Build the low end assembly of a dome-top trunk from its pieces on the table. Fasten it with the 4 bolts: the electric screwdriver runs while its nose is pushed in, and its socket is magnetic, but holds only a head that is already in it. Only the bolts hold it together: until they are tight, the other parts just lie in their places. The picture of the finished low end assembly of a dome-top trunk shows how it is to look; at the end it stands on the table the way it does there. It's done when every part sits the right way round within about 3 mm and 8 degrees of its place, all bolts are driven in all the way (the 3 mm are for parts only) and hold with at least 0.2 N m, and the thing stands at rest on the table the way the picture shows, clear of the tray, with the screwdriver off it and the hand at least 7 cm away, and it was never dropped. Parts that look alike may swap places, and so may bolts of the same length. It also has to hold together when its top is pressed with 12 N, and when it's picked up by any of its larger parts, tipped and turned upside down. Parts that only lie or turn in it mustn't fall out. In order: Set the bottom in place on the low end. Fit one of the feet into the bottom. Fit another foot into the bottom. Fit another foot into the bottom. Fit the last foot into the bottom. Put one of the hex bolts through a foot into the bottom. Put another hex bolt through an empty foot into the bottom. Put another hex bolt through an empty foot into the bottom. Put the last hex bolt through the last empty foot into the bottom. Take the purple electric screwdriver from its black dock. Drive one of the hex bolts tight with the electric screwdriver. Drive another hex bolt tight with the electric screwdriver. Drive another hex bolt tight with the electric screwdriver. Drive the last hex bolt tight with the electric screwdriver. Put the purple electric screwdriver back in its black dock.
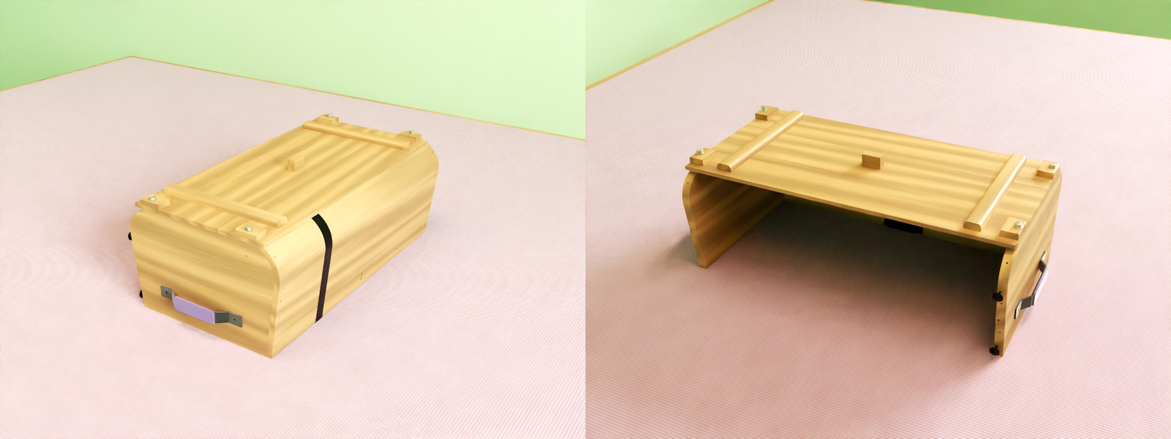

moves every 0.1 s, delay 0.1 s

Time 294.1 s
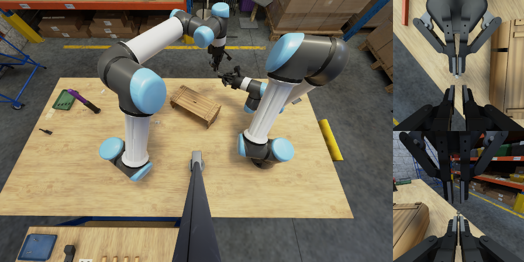C568 R536663412420518557558501581002 L530654416507600496442501419012

hold
hold
hold
hold
hold
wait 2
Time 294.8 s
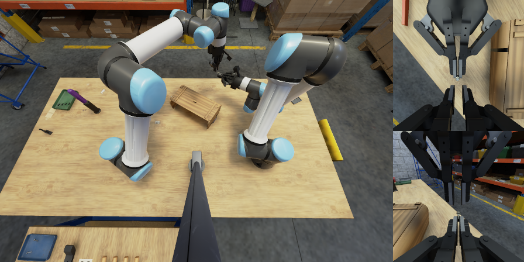C568 R536663412420517557558500581002 L530654416507600496442501419012

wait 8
L502501499
L503502499
L504503498
L504503498
L504503498
L504502498
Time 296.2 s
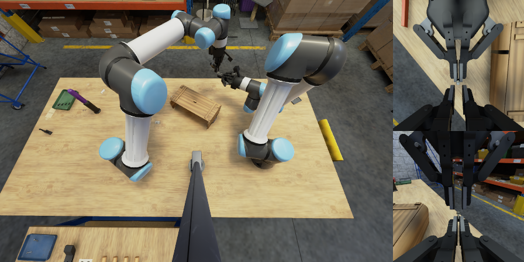C568 R536663412420517557558500581002 L531655415507600496442501419012

L504502498
L503502498
hold
L501500499
hold
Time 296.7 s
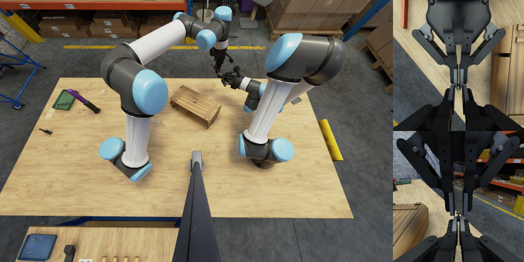C568 R536663412420517557558500581002 L533656415507600496442501419012

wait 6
L500501500
L500502500
L500502500
L500502500
hold
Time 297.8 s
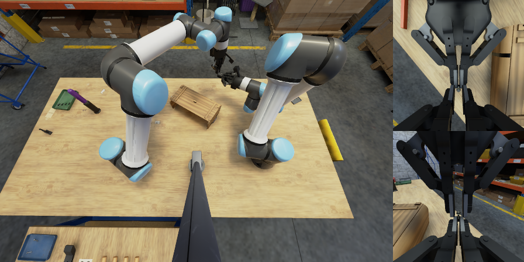C568 R536663412420517557558500581002 L533657414507600496442501419012

L500501500
L500501500
L500502500
L500502500
L500502500
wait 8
L500502500500500500488
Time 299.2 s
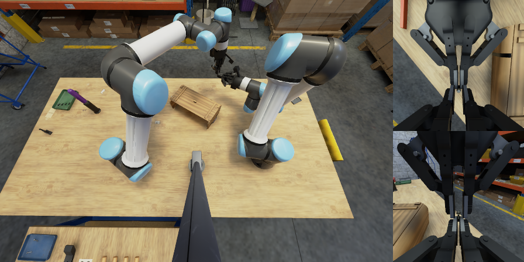C568 R536663412420517557558500581002 L533657415507600496442501419012

hold
hold
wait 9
R500499499501500501505
hold
hold
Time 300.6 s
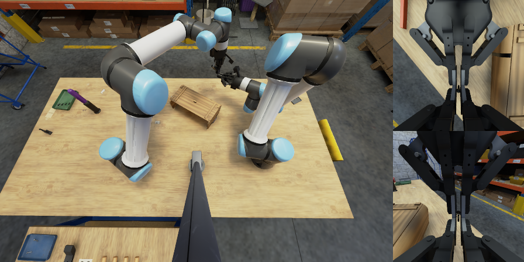C568 R536663412420516557558500581012 L533657414507600496442501419006

hold
hold
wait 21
R502499499 L500500501
R506500495 L499497501
R512500491499500500500 L497494502
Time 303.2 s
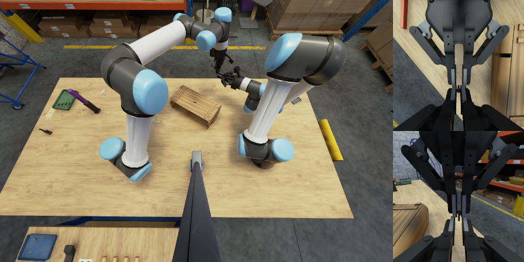C568 R536663412420516557558500581011 L533657415507600496442501419006

R516501491498500500500 L495491502
R520502493495500500500 L490492501
R526504494489502501500 L482496499
R532505495484503502500 L475499497
R535507497480504502500 L472501496
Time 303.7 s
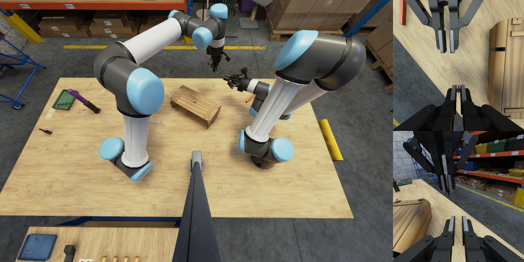C568 R548664408421521557560511580011 L527654415508600496442501419006

R537508497478506502503 L470503495
R539508496476507502500 L465504495
R541509497474508501500 L461504495
R542509496473510500496 L460504495
R544510495473511500500 L460505494
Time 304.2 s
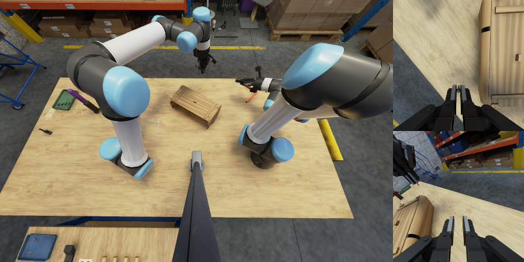C568 R569669406425539553566545560014 L508656412508600496442502419006

R546510496474512500500 L461504495
R546510498474513500500 L461504495
R546509499475514499500 L463504495
R546509499475514499500 L465505495
R546510497476515499500 L468506496499500501500
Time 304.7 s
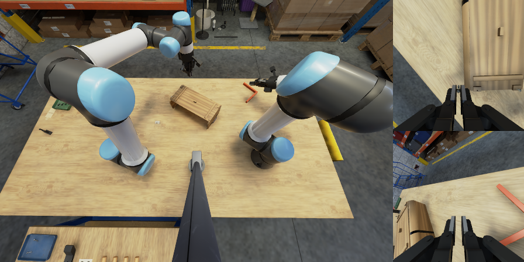C568 R594674404435560547573566517009 L487658409508600496442502419006

R546510496477516498500 L471506496
R547511497478517498500 L474507496
R546511499478518498500 L477508497500500500500
R547512500479519497500 L481510498
R546511499480519496500 L486510499
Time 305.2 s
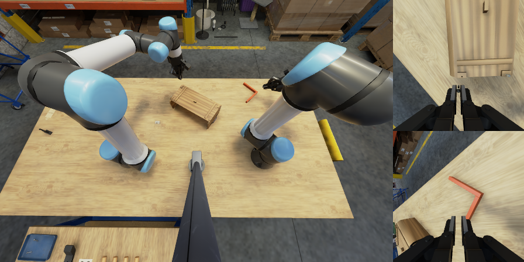C568 R619679402448577536571563467009 L472663407508600496442501419006

R547510498481520496500 L492510500
R548509498482521496500 L497511501
R547509498482522495500 L500512500
R547510498483522494500 L501511499
R547509499484522494500 L501510500
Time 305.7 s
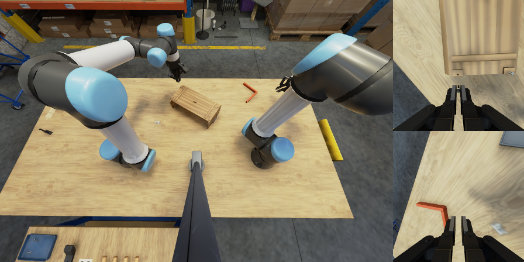C568 R644685401464590524552541425009 L469669407508600495442501419006

R546510499485522494500 L500509500
R547510499486523493500 L500506500
R547510498487524492500
R546510498488523491500
R544509498489522491500
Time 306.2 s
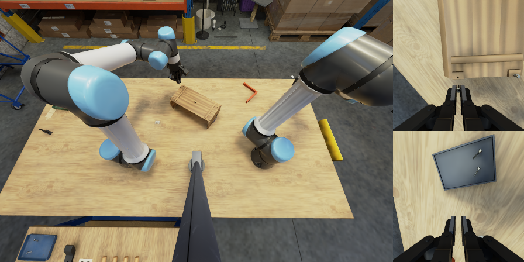C568 R668690399482598511518514403009 L469672407508600496442501419006

R538508498491520491500
R531508498493516492500
R521511499495511494500
R513513501498507496500
R506514501
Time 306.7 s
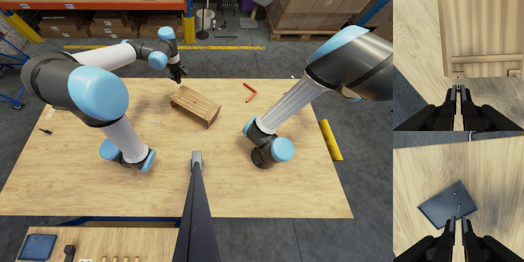C568 R684695398494600501490500401009 L469672407508600496442501419006

R503512501
R500508501
R500502501500500499500
hold
hold
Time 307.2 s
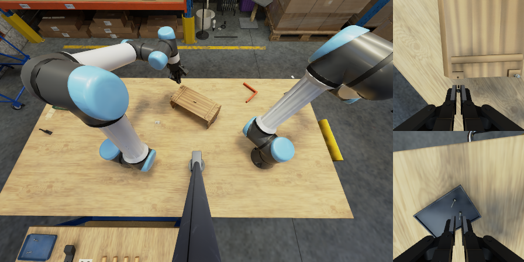C568 R685699398496600501488500401009 L469672407508600496442501419006

R500500500
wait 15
L502502499
L504503498
L504503497501500500500
L504502497501500499500
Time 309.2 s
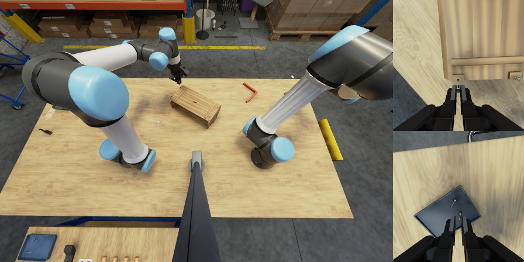C568 R685699398496600501488500401009 L470673407508600496442501419006

L504503498
L503503498
hold
hold
hold
hold
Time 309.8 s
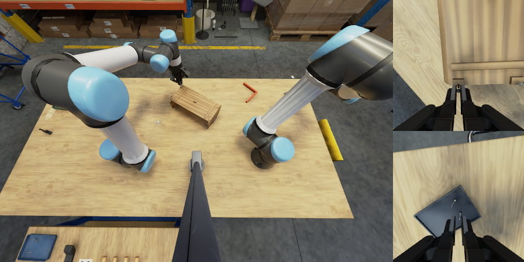C568 R685699398496600501488500401009 L472674406509600496442502419006

hold
hold
hold
hold
L500501501499500500500
L500501501498500500500
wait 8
L500501500
hold
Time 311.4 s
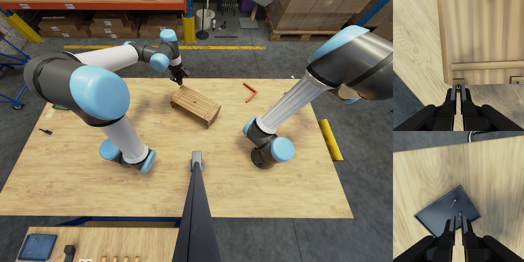C568 R685699398496600501488500401009 L472674406509599495442501419006

L500501500
L500501500
L500502500
hold
L500501500
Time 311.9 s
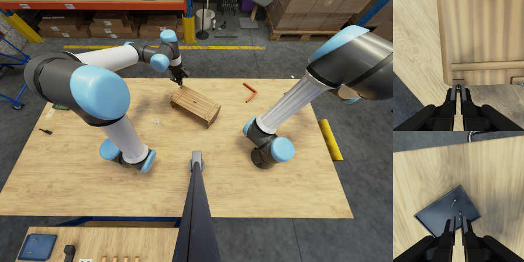C568 R685699398496600501488500401009 L472674406509599495442501419006

L500501500
hold
L500501500
L500501500
L500501500
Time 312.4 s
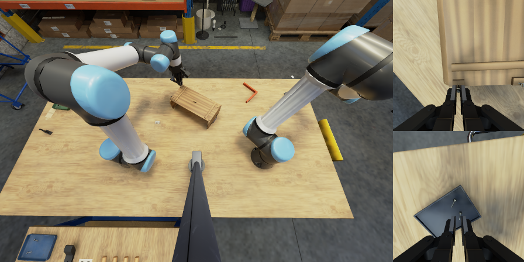C568 R685699398496600501488500401009 L472675406509599495442501419006

L500501500
L500501500
L500501500
hold
hold
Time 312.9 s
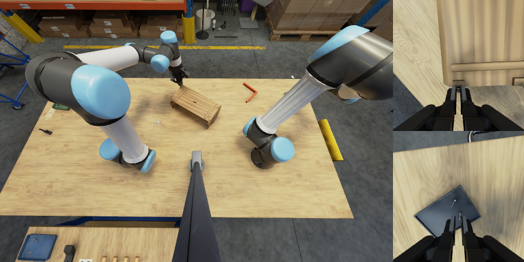C568 R685699398496600501488500401009 L472675406509599495442501419006

hold
hold
hold
hold
hold
L500501500
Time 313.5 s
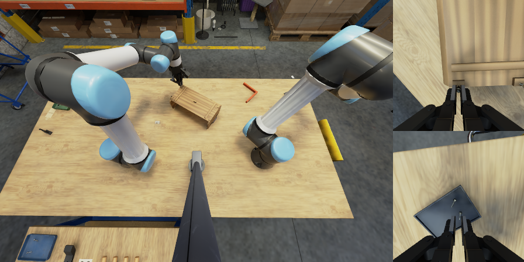C568 R685699398496600501488500401009 L472675406509599495442501419006

hold
L500502500
hold
L500502500
hold
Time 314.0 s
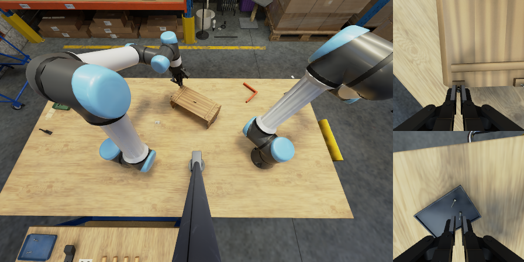C568 R685699398496600501488500401009 L472676406509599495442501419006

L500502500
hold
L500502500
hold
L499502500
hold
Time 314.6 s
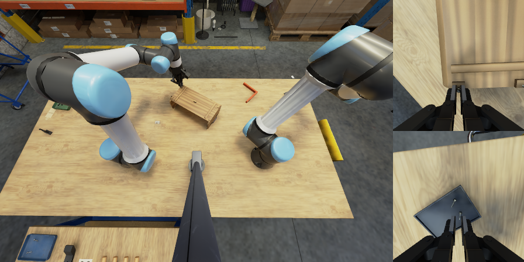C568 R685699398496600501488500401009 L472677406509599495442501419006

hold
hold
hold
hold
hold
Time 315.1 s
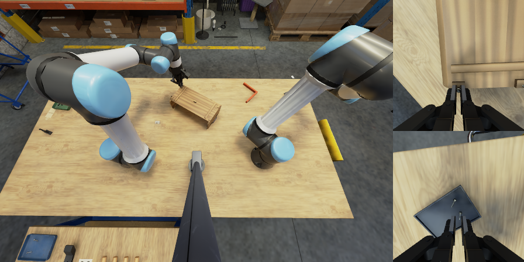C568 R685699398496600501488500401009 L472677406509599495442501419006

hold
hold
hold
hold
L499501500500500501514
L499500500500500501507
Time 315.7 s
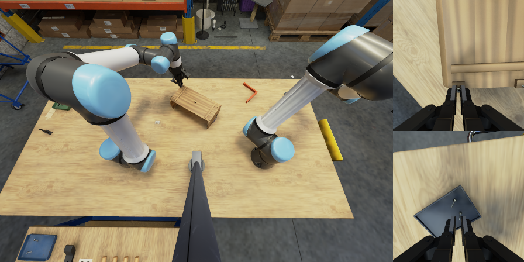C568 R685699398496600501488500401009 L472677406509599495442501419006

L500499501
hold
hold
hold
hold
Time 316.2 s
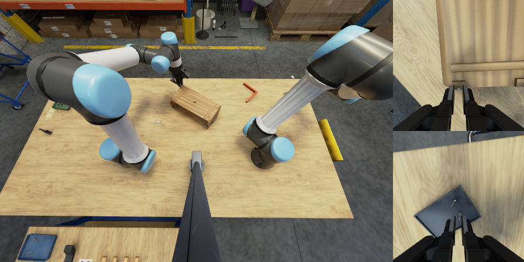C568 R685699398496600501488500401009 L472677406508600495442500419013

hold
hold
hold
hold
hold
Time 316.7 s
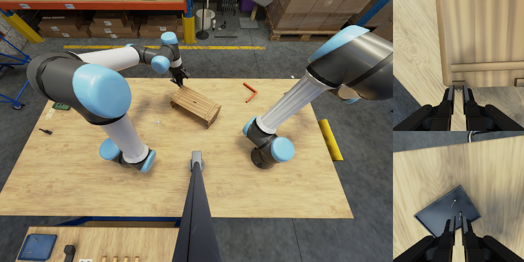C568 R685699398496600501488500401009 L472677406508600495442500419013

hold
hold
hold
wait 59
R499502500500501500500
R497503500500502500500
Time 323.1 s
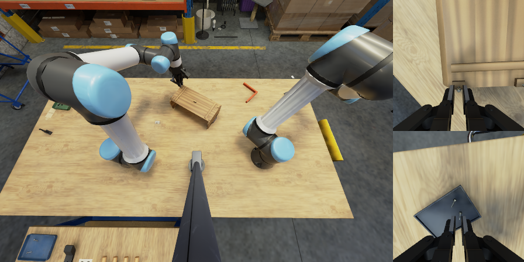C568 R685699398496600501488501401009 L472677406508600495442500419013

R496504500500503500500
R496504500500504500500
R496505500500503500500
R496504500500503500500
R497504500500503500500
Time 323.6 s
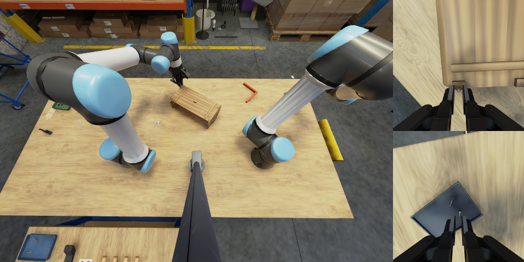C568 R683702398496600501482500402009 L472677406508600495442500419013

R497504500500503500500
R497505500500503500500
R497504500500502500500
R498504500
R499503500500501500500
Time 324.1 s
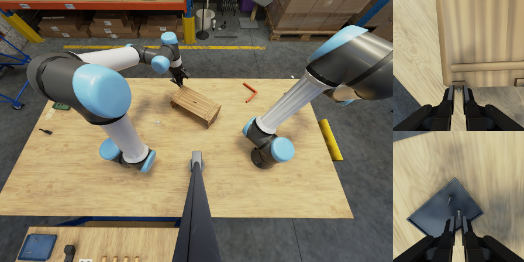C568 R681704398496600501478500403009 L472677406508600495442500419013

R499503500
R500502500
R500502500
R500502500
R500503500
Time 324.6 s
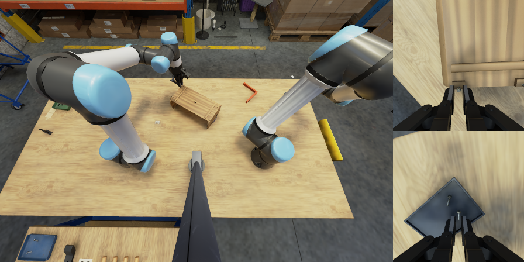C568 R681705398496600501477500403010 L472677406508600495442500419013

R500503500
R500500500
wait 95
R501500501
hold
hold
hold
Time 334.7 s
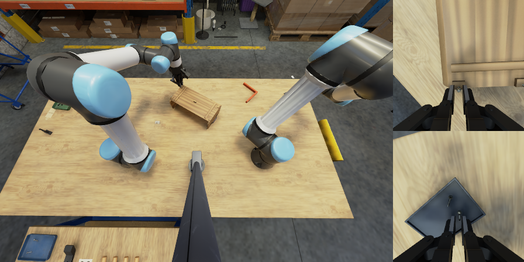C568 R682705399496600501477500403009 L472677406508600495442500419013

hold
hold
hold
hold
hold
R500501500
hold
R500502500
hold
hold
R500501500
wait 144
R500498500
R501494500
R503491500501500504500
R505491499502500508500
